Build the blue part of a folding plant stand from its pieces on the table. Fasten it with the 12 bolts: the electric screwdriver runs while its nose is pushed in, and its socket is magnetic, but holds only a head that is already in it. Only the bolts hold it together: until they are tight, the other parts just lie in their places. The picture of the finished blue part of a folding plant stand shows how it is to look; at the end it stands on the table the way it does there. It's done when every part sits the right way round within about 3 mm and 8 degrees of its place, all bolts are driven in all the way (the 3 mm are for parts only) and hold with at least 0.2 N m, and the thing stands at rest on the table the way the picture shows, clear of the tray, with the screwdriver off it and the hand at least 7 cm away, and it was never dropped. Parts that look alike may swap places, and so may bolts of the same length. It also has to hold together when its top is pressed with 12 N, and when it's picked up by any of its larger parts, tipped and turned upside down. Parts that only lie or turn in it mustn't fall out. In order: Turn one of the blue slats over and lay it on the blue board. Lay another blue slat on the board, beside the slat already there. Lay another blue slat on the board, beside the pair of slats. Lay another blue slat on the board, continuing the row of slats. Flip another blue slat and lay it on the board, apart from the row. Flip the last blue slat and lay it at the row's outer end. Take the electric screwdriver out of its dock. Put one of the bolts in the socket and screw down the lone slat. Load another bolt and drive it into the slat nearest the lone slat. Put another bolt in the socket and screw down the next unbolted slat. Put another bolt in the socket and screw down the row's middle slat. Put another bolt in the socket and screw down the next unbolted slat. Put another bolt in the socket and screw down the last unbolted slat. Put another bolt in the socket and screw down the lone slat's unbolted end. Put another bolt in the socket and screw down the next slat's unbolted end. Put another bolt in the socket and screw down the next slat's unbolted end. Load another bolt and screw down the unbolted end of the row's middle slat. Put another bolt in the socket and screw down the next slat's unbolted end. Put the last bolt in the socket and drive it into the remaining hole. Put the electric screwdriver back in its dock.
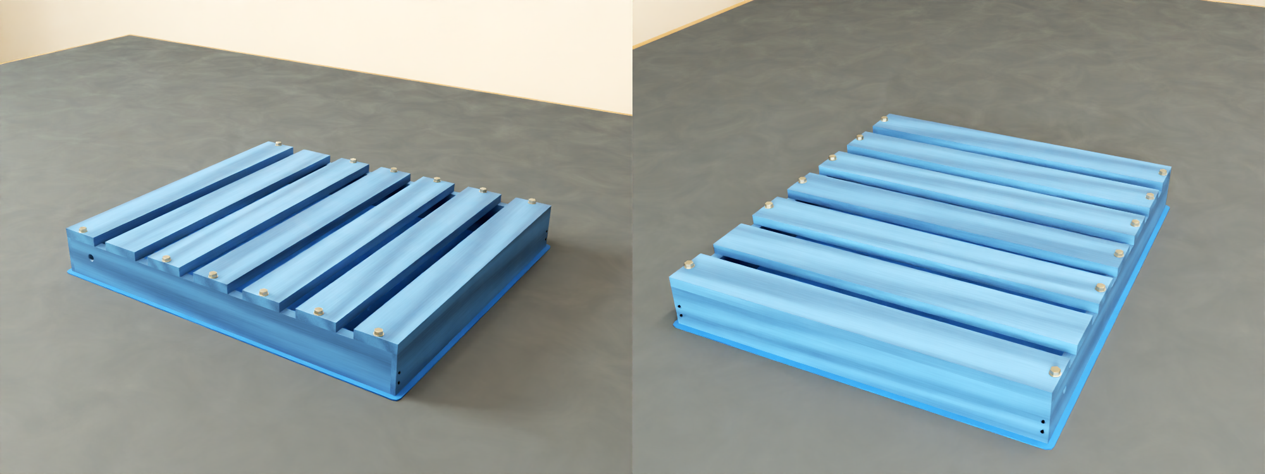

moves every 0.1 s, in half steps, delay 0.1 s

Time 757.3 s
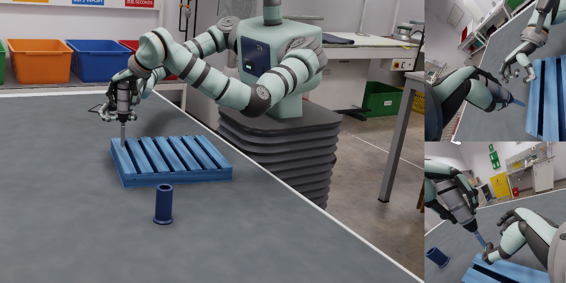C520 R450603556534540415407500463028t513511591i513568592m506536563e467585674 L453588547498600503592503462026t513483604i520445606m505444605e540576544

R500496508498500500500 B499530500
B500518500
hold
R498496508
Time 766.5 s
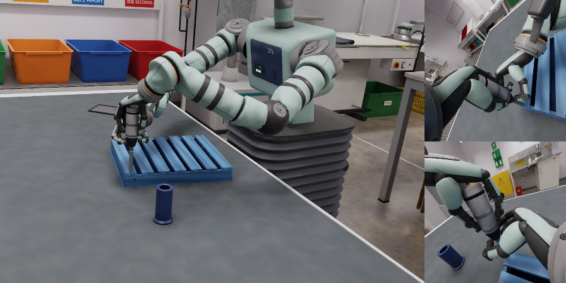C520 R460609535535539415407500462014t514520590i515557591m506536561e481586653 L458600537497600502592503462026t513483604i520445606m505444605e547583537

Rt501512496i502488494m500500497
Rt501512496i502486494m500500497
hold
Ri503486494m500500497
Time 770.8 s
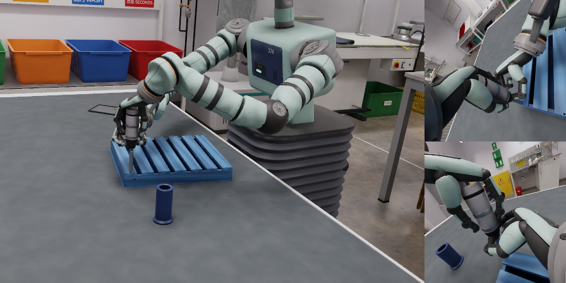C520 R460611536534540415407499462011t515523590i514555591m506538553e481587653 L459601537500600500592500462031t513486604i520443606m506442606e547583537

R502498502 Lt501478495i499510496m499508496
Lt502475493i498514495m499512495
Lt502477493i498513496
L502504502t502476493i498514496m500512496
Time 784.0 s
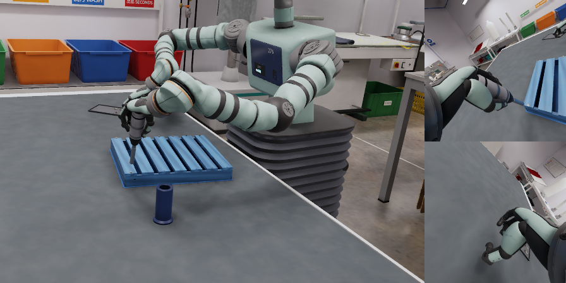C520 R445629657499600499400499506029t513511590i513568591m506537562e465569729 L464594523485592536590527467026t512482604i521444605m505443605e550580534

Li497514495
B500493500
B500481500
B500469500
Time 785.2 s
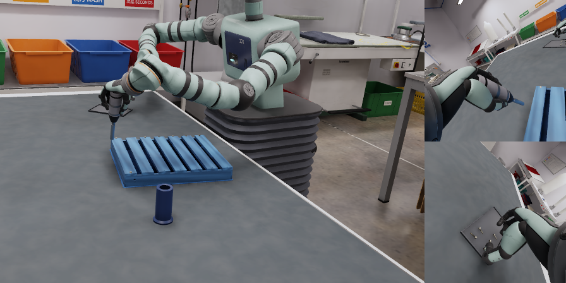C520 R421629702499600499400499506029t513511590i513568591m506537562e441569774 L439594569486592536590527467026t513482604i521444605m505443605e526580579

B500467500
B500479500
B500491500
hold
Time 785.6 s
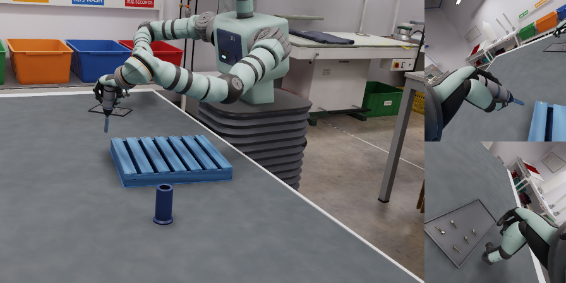C520 R416629712499600499400499506029t513511590i513568591m506537562e436569783 L435594578486592535590527467026t513482604i521444605m505443605e521580588

hold
hold
hold
hold
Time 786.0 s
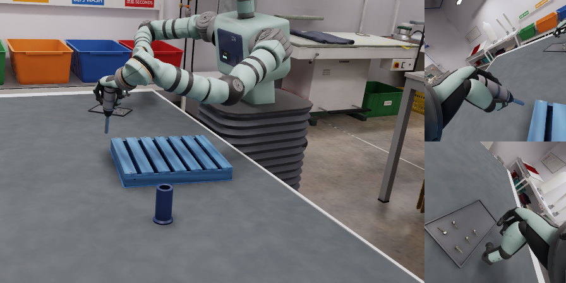C520 R416628711499600499400499506029t513511590i513568591m506537562e436569783 L435594577485592536590527467026t513482604i521444605m505443605e521580588

hold
hold
hold
hold
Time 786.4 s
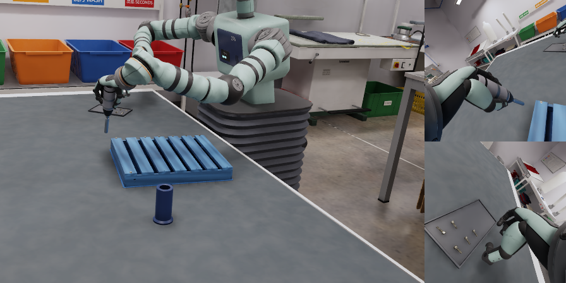C520 R416629711499600499400499506029t513511590i513568591m506537562e436569783 L435594577485592536590527467026t513482604i521444605m505443605e521580588

hold
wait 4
R504498498
R504498496t501503500i500497500
R506496496t501509500i501491500
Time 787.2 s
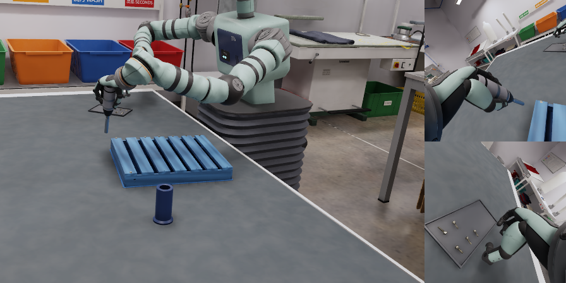C520 R417629710499600499400499506028t513512590i513567591m506537562e436570783 L435594577485592536590527467026t513482604i521444605m505443605e521580588

R506496496t501512500i501488500
R506498494t501510500i501488500
R506498494t501506500i501489500
Ri501495500
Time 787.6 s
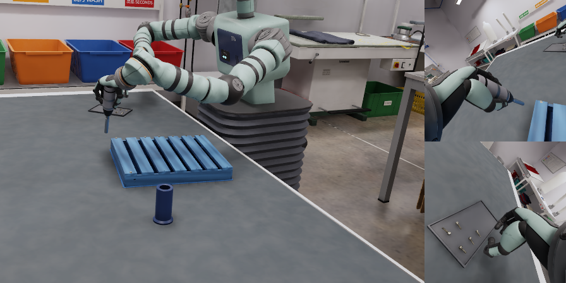C520 R417629709499600499400499506009t514523591i515553592m506537562e435570781 L435594577485592536590527467026t513482604i521444605m505443605e521580588

Rt501504500i501495500
Rt500506500
Rt500499498i501495498
Rt500505496i501491495m500500498
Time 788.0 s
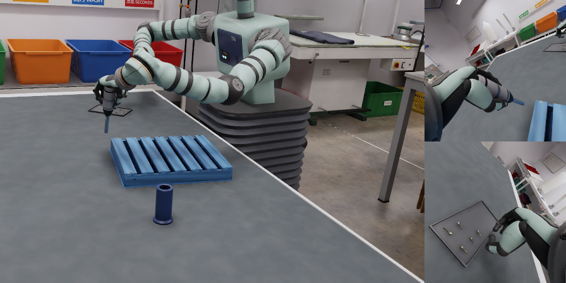C520 R418629709499600499400499506002t515528590i516548591m506537562e435570781 L435594577485592536590527467026t513482604i521444605m505443605e521580588

Rt501509494i502488493m500500497
Rt501510495i502490494
R502498502t501508497i501495497m500500497
R502504500t500499502i499507504m500500502
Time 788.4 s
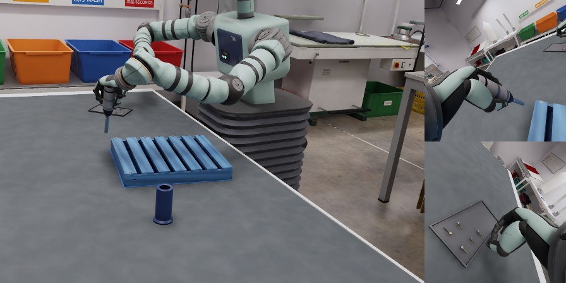C520 R417629709499600499400499506000t515532587i517541588m506537559e435570781 L435594577485592536590527467026t513482604i521444605m505443605e521580588

R500512498t500499503m500499504
R498522494t500498503
R496532492i499503501
R498532494
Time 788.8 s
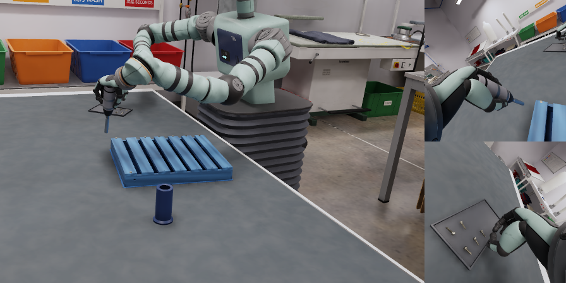C520 R417634707499600499400499506000t515531590i516548592m506536562e436574779 L435594577485592536590527467026t513482604i521444605m505443605e521580588

R500528498
R500520498498500500500
R500510500
R502504502
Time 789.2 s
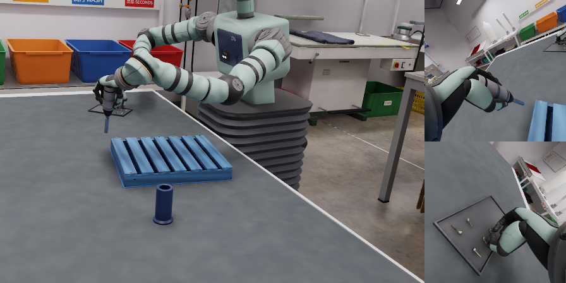C520 R416640707499600499400499506000t515530591i515548592m506536562e436577778 L435594577485592536590527467026t513482604i521444605m505443605e521580588

R502502502
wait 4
Rt500501500
Rt500505500i501496501
hold
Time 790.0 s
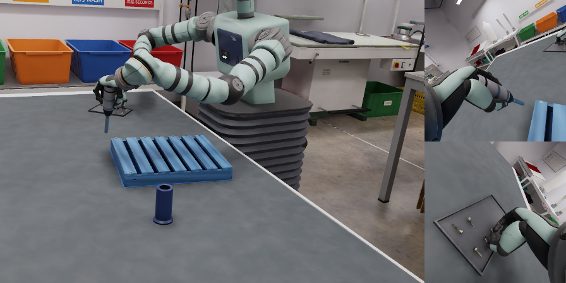C520 R416640707499600498400499506000t515532590i516547591m506536562e436578779 L435594577485592536590527467026t513482604i521444605m505443605e521580588

Rt500504500i500496500
Rt500500499i500500499
Rt500501498i500499498m500500498
Ri500499499m500500497
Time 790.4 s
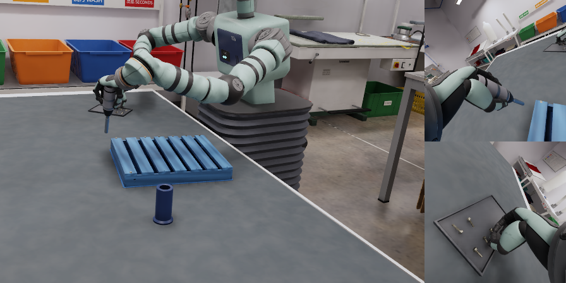C520 R416640707499600499400499506000t515534590i516545591m506536562e436578778 L435594577485592536590527467026t513482604i521444605m505443605e521580588

Rt500502499i500498500
Rm500500497
L502494504
R502494502 L500496510502498498500i497514496
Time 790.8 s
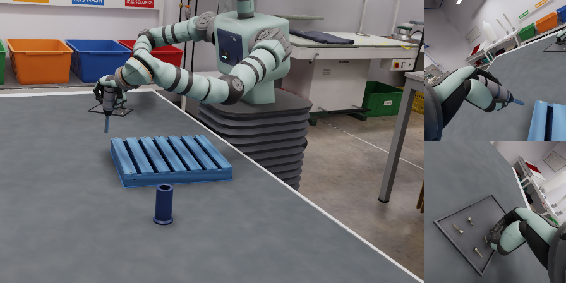C520 R416640707499600499400499506000t514534590i516545591m506536558e436578778 L435594577485592536590527467026t513482604i521444605m505443605e521580588

R502490502m500501499 L496498520504494494500
R502482500 L490498536504488488500
R502478498496500500500 L484498548508484484500i498514495
R502476494490502500500 L480498560510482480500
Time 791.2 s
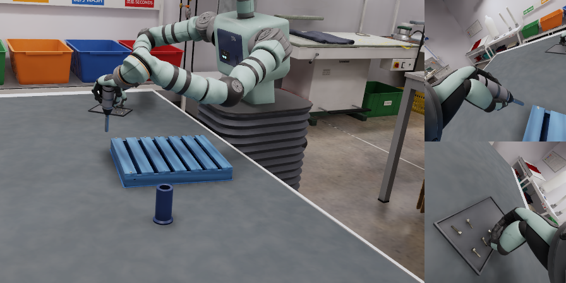C520 R416637706499600496400499506000t514534590i516545592m506537557e436576779 L432595586492591539596518477026t513482604i520444606m505443605e521582589

R502476490484502502500 L476500566510478476500
R502482484478502502500 L476502568512478476500
R500488478472504502500 L478502568512478478500
R500490474468504502500 L478500566512478478500t502475492
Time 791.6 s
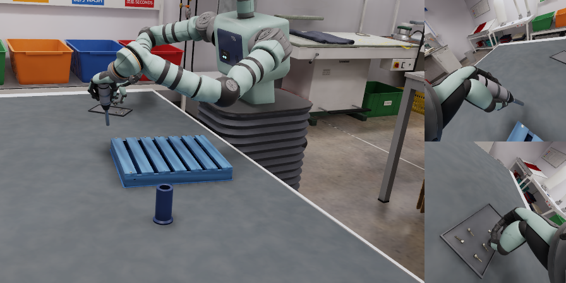C520 R416634702498598481400499508000t514534590i516545592m506537557e437576782 L427596599500589546600504493026t513482604i520444606m505443605e518583592

R502490474466502502500 L476500566512478476500
R504492474464502502500 L476500568512478476500
R502492474464504502500e510514510 L476500568510478478500
R502492474466504502500i500498499 L476500568510476478500m500512495
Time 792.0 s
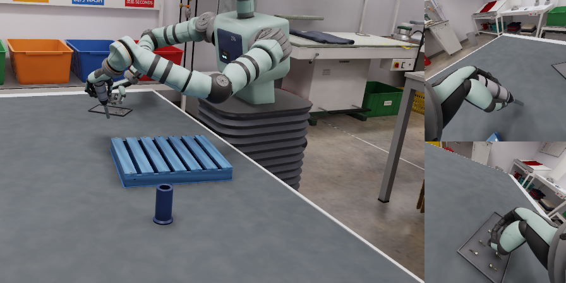C520 R416632695496590456401501511000t514534590i516545592m506537557e440579785 L421597614507584554598485510026t512482604i520444605m505443605e511581596

R502492472466504504500 L478502566512476476500
R502492472466504504500 L480504564512478476500
R502494474466504502500 L480502566512478476500
R502494472464504502500e528552504 L478502568512478478500
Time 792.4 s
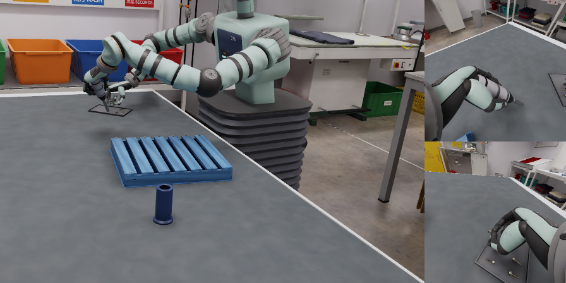C520 R416631688493576435401503514000t514534590i516544591m506537557e443585786 L415599629512576563591465524026t512482604i520444605m506443605e504578602

R502494472466504502500e538564502 L478504568510478478500
R502494476470504504500e538562498 L480504566510478478500
R504494480474502504500e534554496 L484504562510480480500
R502496486482502502500 L490508556508484484500
